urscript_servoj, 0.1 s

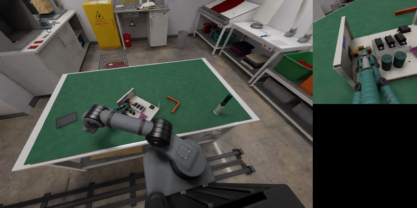R joints -40 -23 77 74 -94 99 93, 564 285 62, 65 -68 -33, -51 -72 47, 9. Torso joints 700. Base. Camera 12 152 766, 58 -13 -80, -22 -98 0
servoj([-0.7033, -0.4086, 1.3505, 1.2881, -1.6445, 1.7231, 1.6160])
rq_move(237)
set_torso([0.700])
set_base([0.000, 0.000, 0.0000])

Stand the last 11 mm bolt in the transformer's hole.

servoj([-0.7036, -0.4078, 1.3548, 1.2847, -1.6444, 1.7216, 1.6177])
rq_move(242)
